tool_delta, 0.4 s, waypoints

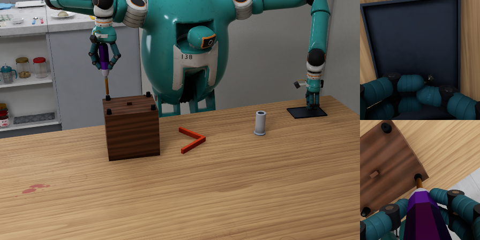R -274 567 1581, -5 100 2, -95 -5 32, 21, tips 0 -19 145, 12 18 146, -12 20 146. L 559 873 1839, 1 100 0, -2 0 100, 0, tips 0 5 129, 12 -4 130, -12 -4 130. Base. Camera 1650, -1 45 89, 100 1 0

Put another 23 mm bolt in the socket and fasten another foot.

R500499496500500500485t500526487i500480492m500477491 L500500500t500498499i500502499m500502499
